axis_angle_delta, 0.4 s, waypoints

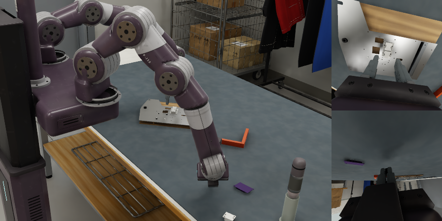R 369 -371 49, 50 49 -72, -76 65 -9, 8. L 580 122 74, -1 -1 -100, 70 -72 0, 46. Base. Camera -415 -1152 845, 53 72 -45, 81 -59 2

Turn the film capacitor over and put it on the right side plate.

right position: 0.0 0.0 0.2; rotation: -0.54 -0.50 0.68 26.6; gripper: 0.5
left position: 0.0 0.0 0.0
